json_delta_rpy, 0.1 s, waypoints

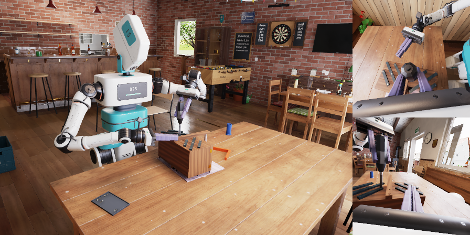R 506 32 986, 43 90 -11, 90 -43 0, 2. L 417 133 1066, 15 -55 -82, -97 -26 0, 34. Base. Camera 1385 -744 1457, -72 63 -30, 65 76 4

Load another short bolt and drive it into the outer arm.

{"right": {"position": {"x": -0.1, "y": -0.2, "z": 0.3}, "rotation": {"roll": 0.0, "pitch": 0.0, "yaw": -0.1}, "grip": 0.00}, "left": {"position": {"x": 0.2, "y": -0.1, "z": -2.5}, "rotation": {"roll": -0.4, "pitch": 0.3, "yaw": -0.3}, "grip": 0.19}}
